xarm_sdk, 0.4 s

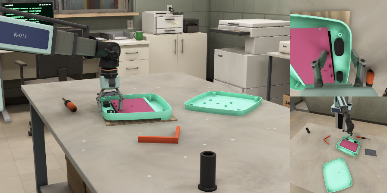R 586 290 41, 0 0 -100, -98 19 0, 69. Base. Camera 56 -1239 473, 40 89 -23, 91 -41 -1
arm.set_servo_cartesian([585.8, 289.7, 40.8, 179.9, -0.2, -101.0])
arm.set_gripper_position(607)
base.move(0.0, 0.0, 0.0)

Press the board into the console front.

arm.set_servo_cartesian([585.8, 289.8, 40.7, 179.8, -0.2, -101.0])
arm.set_gripper_position(741)
base.move(0.0, 0.1, 0.0)
